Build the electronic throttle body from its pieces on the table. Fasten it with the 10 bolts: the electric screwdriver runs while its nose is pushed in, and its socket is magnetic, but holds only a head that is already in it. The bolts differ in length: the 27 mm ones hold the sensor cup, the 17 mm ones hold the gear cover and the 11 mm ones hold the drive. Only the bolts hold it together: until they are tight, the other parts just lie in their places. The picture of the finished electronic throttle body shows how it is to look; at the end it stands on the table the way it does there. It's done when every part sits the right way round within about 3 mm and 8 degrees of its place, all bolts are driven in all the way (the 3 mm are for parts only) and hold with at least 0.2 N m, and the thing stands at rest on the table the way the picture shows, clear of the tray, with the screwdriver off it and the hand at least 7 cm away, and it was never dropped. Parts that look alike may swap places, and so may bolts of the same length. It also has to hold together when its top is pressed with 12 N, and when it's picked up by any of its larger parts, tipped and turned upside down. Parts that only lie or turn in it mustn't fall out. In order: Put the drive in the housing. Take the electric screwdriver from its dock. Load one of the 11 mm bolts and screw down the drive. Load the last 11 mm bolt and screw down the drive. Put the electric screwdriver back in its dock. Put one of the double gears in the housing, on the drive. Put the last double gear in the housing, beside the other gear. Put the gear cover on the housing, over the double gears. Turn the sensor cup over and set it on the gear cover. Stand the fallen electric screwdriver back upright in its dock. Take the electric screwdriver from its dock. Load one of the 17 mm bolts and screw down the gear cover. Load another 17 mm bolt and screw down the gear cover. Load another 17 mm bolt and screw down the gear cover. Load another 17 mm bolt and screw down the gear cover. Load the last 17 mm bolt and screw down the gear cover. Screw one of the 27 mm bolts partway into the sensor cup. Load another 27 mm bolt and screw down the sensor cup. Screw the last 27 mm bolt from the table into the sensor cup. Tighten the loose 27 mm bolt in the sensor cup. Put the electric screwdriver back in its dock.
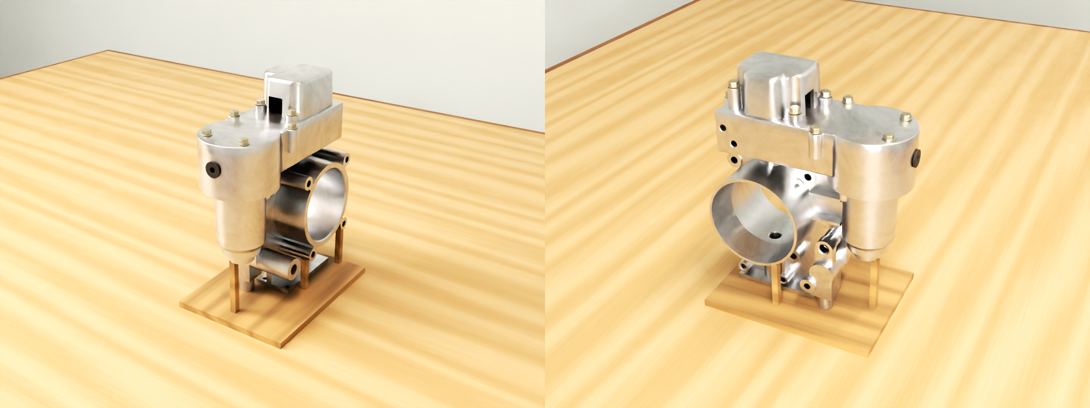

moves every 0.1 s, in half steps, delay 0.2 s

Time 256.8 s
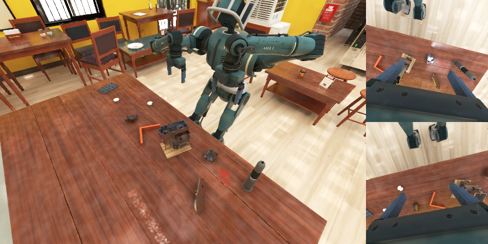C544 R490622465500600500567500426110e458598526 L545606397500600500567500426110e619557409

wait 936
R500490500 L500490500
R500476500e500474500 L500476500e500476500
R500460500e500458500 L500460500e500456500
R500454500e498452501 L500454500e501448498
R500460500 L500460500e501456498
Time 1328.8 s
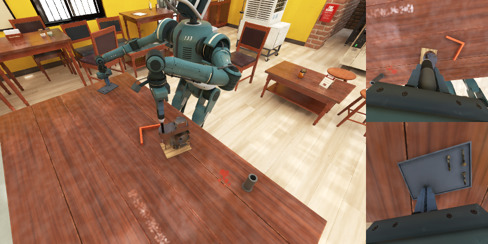C544 R339691556501600500445500417003e405619588 L476615383498600499463501593030e546585400

hold
hold
hold
hold
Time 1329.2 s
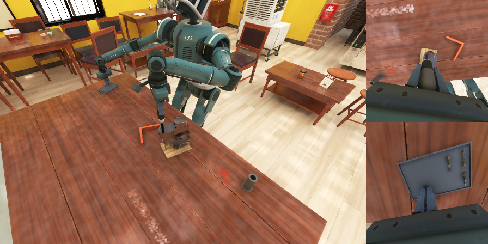C544 R340691556501600500445500417003e405619588 L476615383498600499463501593030e546585400

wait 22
R499498498 L499514498
R501492498 L499510498
R501482498 L499504498
R503472497 L500496500e504490501
R511462488497502497500 L501482502
R523456479492502494500 L500466506500496500500e501470502
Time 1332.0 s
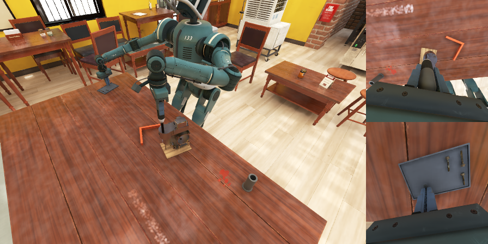C544 R340689555501600500445501417003e405618589 L476615382498600499463500593030e546585400

R538456468489502491500 L495448518500490500500e497454505
R554460459485504486500 L491440532500484500500e496444507
R569466446482504482500 L487440548500476500500e495442510
R579464437479504479500 L483442563500468500500e494434514
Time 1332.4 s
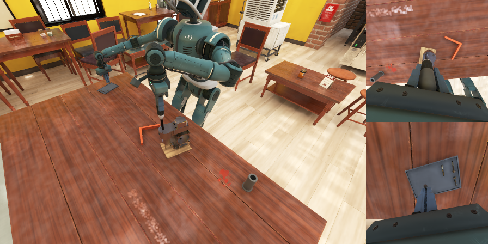C544 R345680551504600495444499417003e406615593 L475608384498600499459500591030e546578400

R584466433479504477500 L479450577500460500500e491434519
R586468431479506477500 L475456585500456500500
R583468429479506477500 L472466590502454499500
R584468431479506477500 L474476593502454499500
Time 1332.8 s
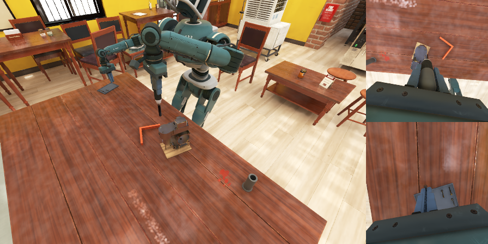C544 R361672538517597481441495420003e408613598 L472597397498600498440500580030e544565403

R582468434479504477500 L474484593502454499500e469470515
R582466432479504477500 L470490597500454500500
R584466431479504477500 L468494597500454500500
R584464431479506477500 L470498597502454499500
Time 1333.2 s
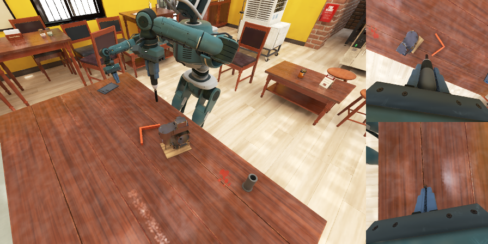C544 R379665523531589466436493423003e409614600 L466591417499600499417500555030e538558406

R584464431479504477500 L472496594502454499500
R586464431479504477500 L470494595500454500500
R584464431480504477500 L468490595500454500500
R580462432480504477500 L470486595500456500500e451460546
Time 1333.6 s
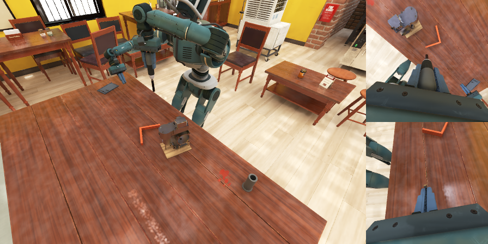C544 R396658509543576452433492426003e410617600 L460590437500600499403501524030e528552411

R580462432480504475500 L475486583500460500500
R582462432478504475500 L478488567500466500500
R580462432479502477500 L485492546501476502500
R580462432480502477500 L490494530501486502500
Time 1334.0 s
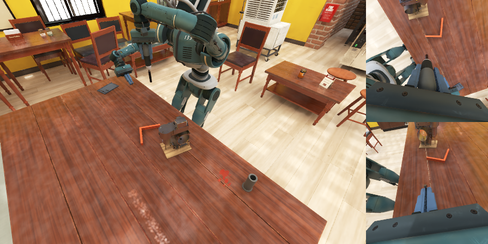C544 R414650494554560441429494430003e411623596 L453588457501600498400501492030e517544420

R580462432480502477500 L494496516500492500500
R582462434480502477500
R578464439482502476500
R571462443483502478500
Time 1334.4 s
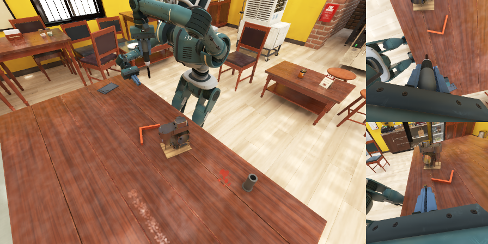C544 R431641479562540432427496431003e414632589 L451587464501600498402500479030e513542425

R559466453486502481500
R546472465488502487500
R530478476491502492500
R519486486496500495500
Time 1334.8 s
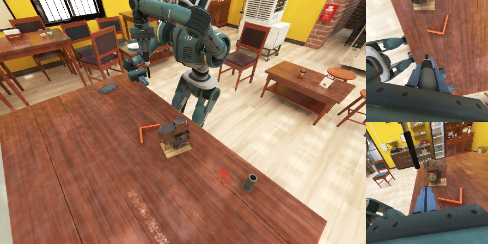C544 R447634467566521428426500433003e417641579 L451587464501600498402501479030e513542425

R508492493
hold
hold
R500500500
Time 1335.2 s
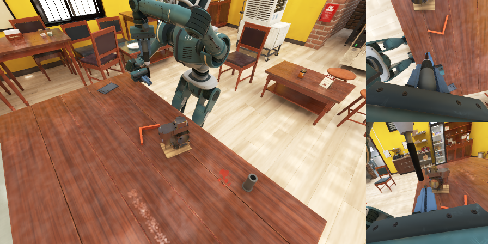C544 R451630463566516427426500433003e419643575 L451587464501600498402501479030e513542425

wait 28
R501496502
R499492504
R499490504
R501488504
R501488504
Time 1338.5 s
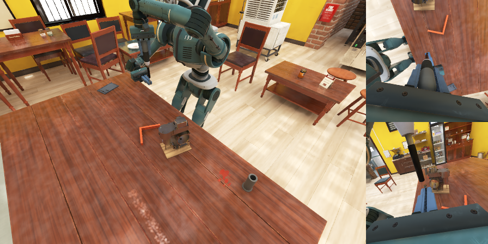C544 R451629463566516427426500433003e418643576 L451587464501600498402501479030e513542425

R499488504
R499490504
R501492502
R501494498
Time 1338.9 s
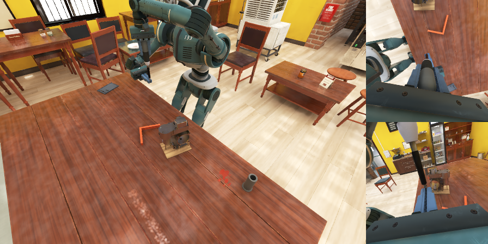C544 R451627464566516427426500433003e417642576 L451587464501600498402501479030e513542425

R501496498
R502496499
R503498503
R501498504
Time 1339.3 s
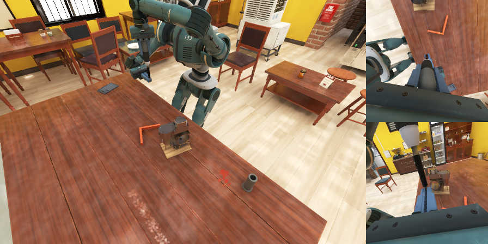C544 R451626464566516427426500433003e417641576 L451587464501600498402501479030e513542425

R497498503
R496496499
R497496497 L500500500500504500500
R501496496 L500500500500518500500
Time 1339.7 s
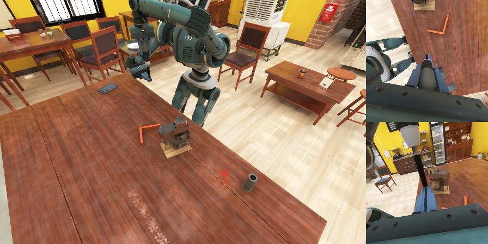C544 R451625465566516427426500433003e417641576 L451587465501600499402501479030e513542425

L501500502500536500500
R502500499 L501498502502556499500
R502500501 L501500502502572499500
R501500502 L498500501502584499500
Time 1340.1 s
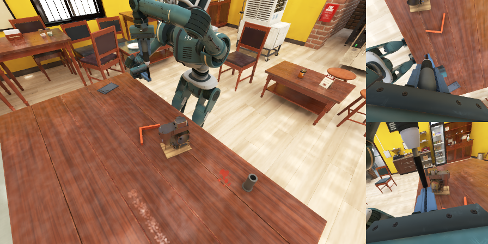C544 R451625464566516427426500433003e417641576 L451587464500600498400500493030e513543425

L498500501502590499500
L498498501500592500500
L501500502500592500500
L501500502500586500500
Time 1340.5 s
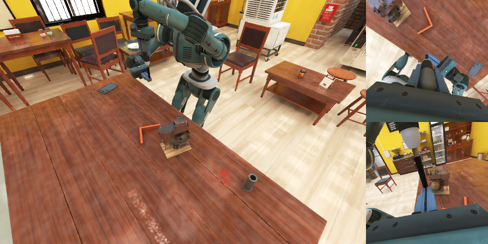C544 R451625464566516427426500433003e417641576 L450587465500600498413500550030e511548422

L501500502500570500500
L500498500500538500500
hold
hold
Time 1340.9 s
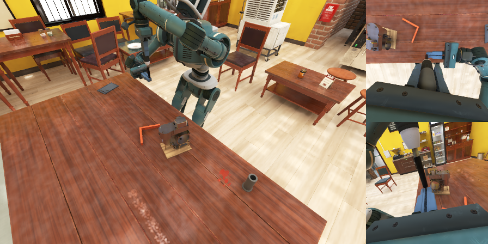C544 R451625464566516427426500433003e417641576 L450587465498600499458501591030e508552421

hold
Le491514498
hold
hold
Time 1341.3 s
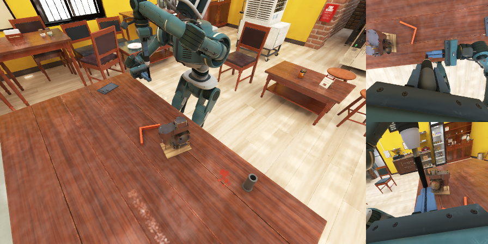C544 R451625464566516427426500433002e417641576 L450587465498600499462500593030e508553420

hold
hold
hold
hold
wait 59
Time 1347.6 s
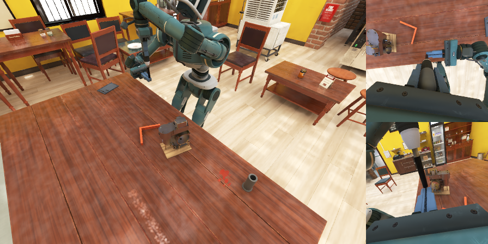C544 R451625464566516427426500433002e417641576 L450587465498600499462500593030e507555420

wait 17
R500500500500500500515
R500500500500500500504
R500500500500500500505
hold
R500500500500500500504
hold
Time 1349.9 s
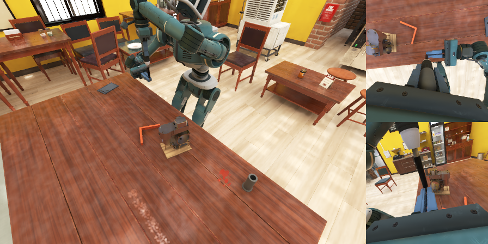C544 R451625464566516427426500433006e417641576 L450587465498600499462501593030e507555420

hold
R497500505
R493498511
R486498517 L503500495
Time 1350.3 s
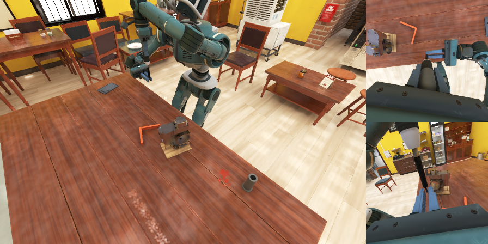C544 R451625464566516427426500433009e417641576 L450587465498600499462501593030e507555420

R477498521 L506500486e515492494
R464502532503500503500 L514500469e534482490
R451508540505500509500 L522500454e552474485
R441520547510500514500 L531502436
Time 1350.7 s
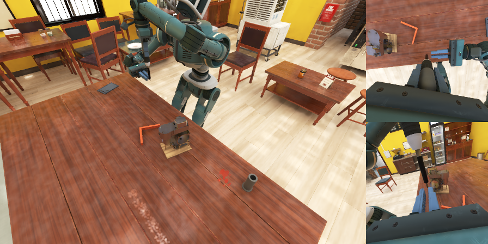C544 R447625468566516427426500433009e417640579 L451587463498600499462500593030e509554419

R433530549514498519500 L538502424
R425538550517498522500 L541508415e562518463
R418542547518498526500 L542508408e568512469
R417548550521496527500 L543510406
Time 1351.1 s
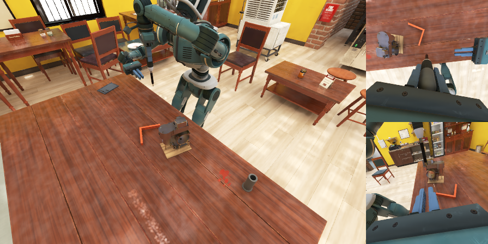C544 R434630479564530429426497433009e414634588 L458588448498600499462500593030e520553414

R417552552521496527505 L545510405
R417552552521496527500 L546510403e565524479
R419550551523496527503 L547508405e564514485
R418550554523496529500 L545508405
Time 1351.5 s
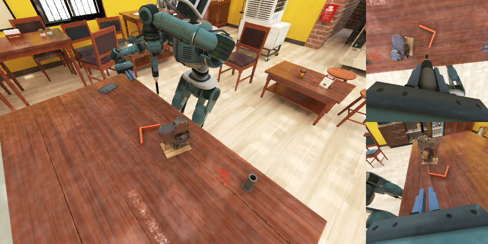C544 R416640490557551436429493430013e411626594 L468591428498600499462500593030e535558407

R414550555523494529500 L542508408
R414550553523494527500 L537514420
R412546554523494527500 L533522436e534516496
R414546555523494527500 L524532455
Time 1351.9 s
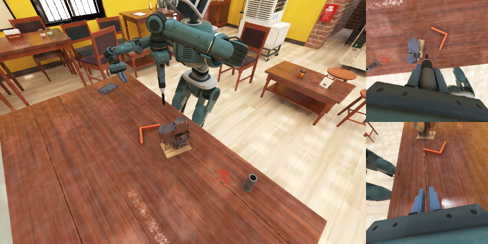C544 R398651501547572449433491426012e409620595 L477593408498600499462500593030e548562404

R412546555523494527500 L514538471
R414546553523494527500 L506540484
R417548550523494527500 L500538494
R417548552524494526500 L498528501
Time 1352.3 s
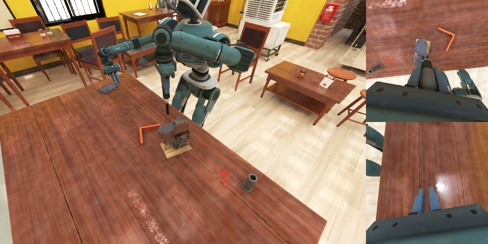C544 R379661513534587464438491422012e407617593 L481601399498600499462500593030e554566403

R414548553524494526500 L499518502
R414548553524494524500 L501508502
R415548552522494525500
R424546548521494523500
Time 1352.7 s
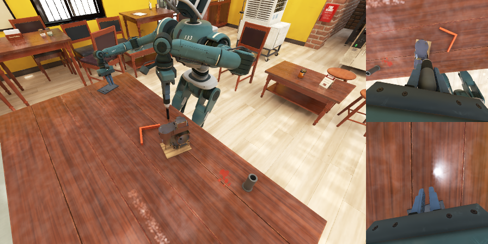C544 R361671525518596481443495418012e405617589 L481607399499600499462501593030e555569402

R437544542518494520500
R452540529513496515500
R466534519510498512500
R479524508506498507500
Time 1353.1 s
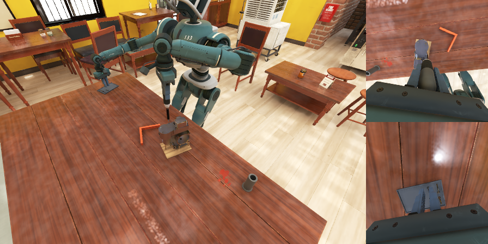C544 R346681535505600496448499415012e403617583 L481607399498600499462501593030e555569402

R490516503
R496510501
hold
hold
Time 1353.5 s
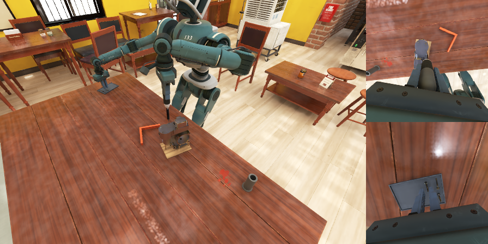C544 R342685537501600500449500414012e402618580 L481607399498600499462500593030e555569402

hold
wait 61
R500502500
R500506500
R499508498501500502500
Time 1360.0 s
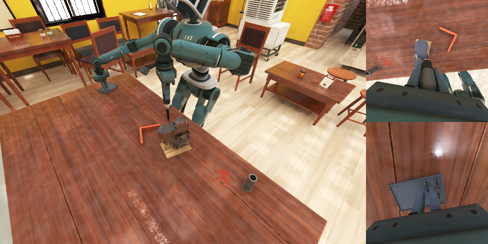C544 R342686537501600500448500414012e402618580 L481607399498600499462500593030e555569402

R499510498
R500510500
R501512502500502500500
R500512500
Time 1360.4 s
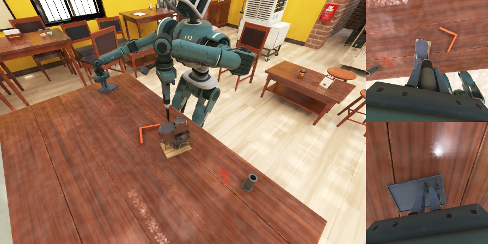C544 R342687536500600500448500414012e403619579 L481607399498600499462500593030e555569402

R500512500
R498510501
R498510501
R500510500
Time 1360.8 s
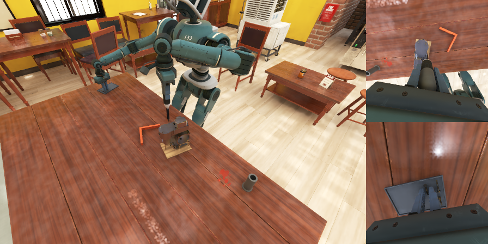C544 R342690536500600500448500415012e403620578 L481607399498600499462500593030e555569402

R500510500
R500500500
hold
hold
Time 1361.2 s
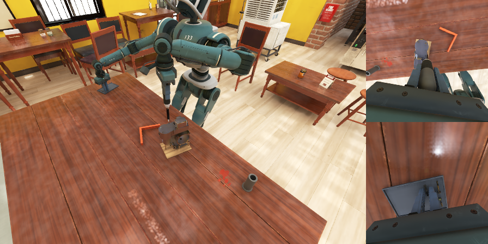C544 R342691536500600500448500415012e403620578 L481607399498600499462500593030e555569402

hold
hold
hold
hold
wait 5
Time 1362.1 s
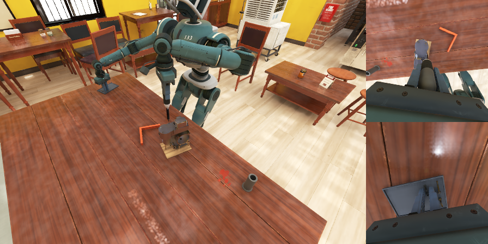C544 R342691536500600500448500415012e403620578 L481607399498600499462500593030e555569402

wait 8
R500500500500500500488
hold
hold
hold
hold
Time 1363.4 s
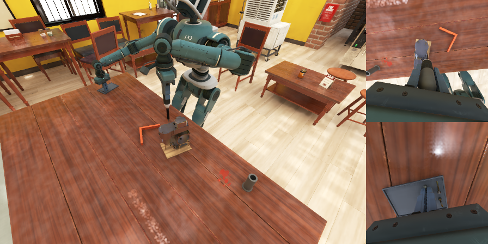C544 R342691536500600500448500415003e403620578 L481607399498600499462500593030e555569402

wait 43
L500500500
L500504500
L501508502499500498500
L501510502
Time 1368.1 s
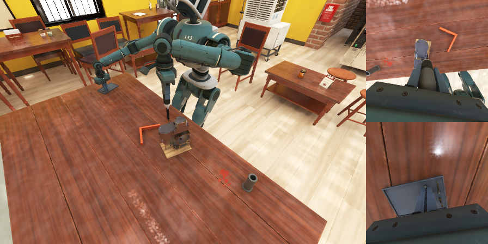C544 R342691536500600500448500415003e403620578 L481607399498600499462500593030e555569402

L501510502499500498500
L500508500
L500506500
L500504500
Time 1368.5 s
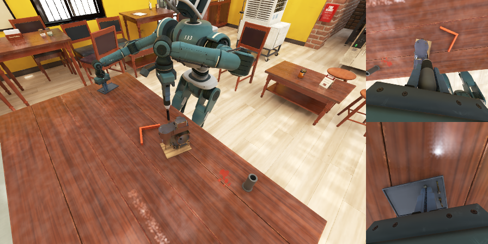C544 R342691536500600500448500415003e403620578 L481609399499600499462501593030e555570402

L500502500
hold
hold
hold
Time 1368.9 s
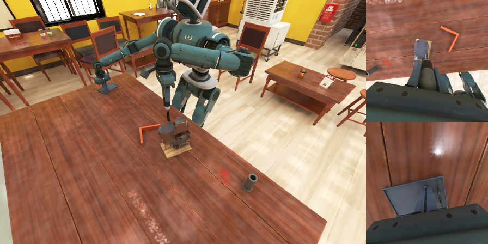C544 R342691536500600500448500415003e403620578 L481610399500600498462501593030e555570402

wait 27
L500500500
L499502502
hold
hold
L500498500
L500498500502500499500
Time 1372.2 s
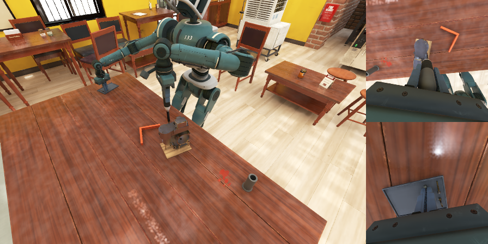C544 R342691536500600500448500415003e403620578 L481611399500600498462502593030e555570402

hold
hold
hold
hold
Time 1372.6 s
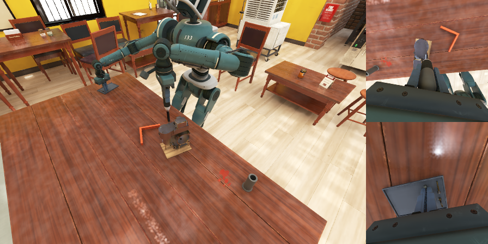C544 R342691536500600500448500415003e403620578 L481611399500600499462501593030e555570402

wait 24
L501500502
L500504500
L500510500
L500512500
L501512502
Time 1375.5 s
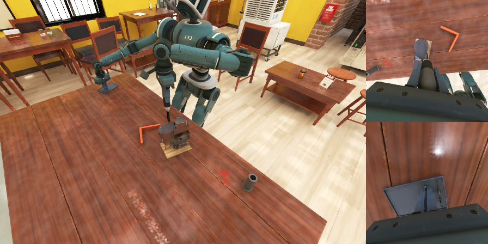C544 R342691536500600500448500415003e403620578 L481611399500600499462501593030e555571402

L501516502
hold
hold
L500510500
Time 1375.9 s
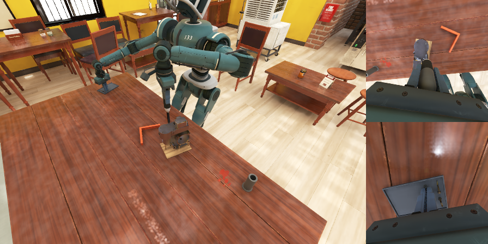C544 R342691536500600500448500415003e403620578 L481613399500600498462502593030e555571401

L500512500
hold
L500514500
hold
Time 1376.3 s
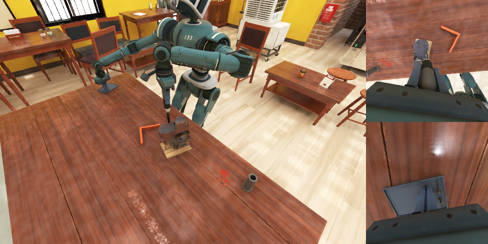C544 R342691536500600500448500415003e403620578 L481613399500600498462502593030e555572401

hold
hold
hold
L500514500
